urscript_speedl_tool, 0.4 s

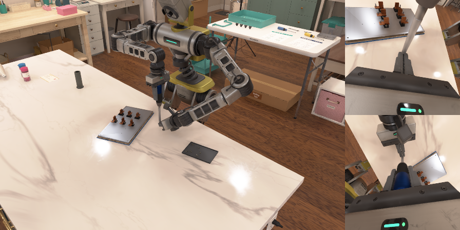R -68 707 1256, 2 100 -1, -71 0 -70, 31. L -59 863 1247, -56 56 60, 73 0 68, 2. Base. Camera 1683, 0 54 84, 100 0 0

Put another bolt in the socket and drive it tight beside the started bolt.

speedl(in_tool([0.000, 0.000, 0.000, 0.00, 0.00, 0.00]), a=5) # right
rq_move(255) # right
speedl(in_tool([-0.001, 0.000, 0.000, 0.00, -0.01, 0.00]), a=5) # left
rq_move(216) # left
set_base([0.000, 0.000, 0.000])
